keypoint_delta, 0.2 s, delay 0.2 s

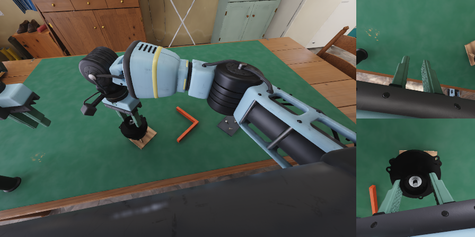R -170 384 259, 6 99 -8, -91 9 40, 50. L -408 310 202, 0 100 1, 98 0 17, 24. Head -10 55. Camera 498, 0 82 57, 100 0 0

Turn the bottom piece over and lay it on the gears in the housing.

R505501495475504502506497516 L500500500 E500500
